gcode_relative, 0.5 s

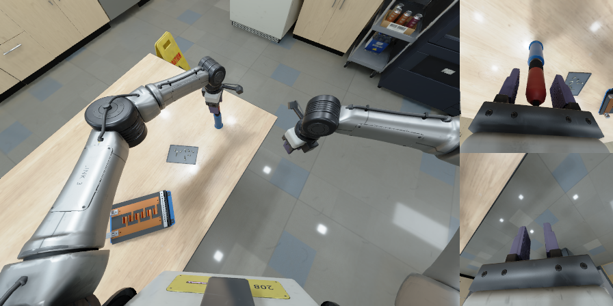R 440 -201 254, 0 0 -100, 44 -90 0, 27. L 661 89 173, 0 0 -100, -99 16 0, 56. Base. Camera 216 3 734, 36 2 -93, 5 -100 0

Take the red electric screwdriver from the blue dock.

T2 G91 G1 X0.0 Y0.0 Z0.0 A0.0 B0.0 C0.0 S0.1
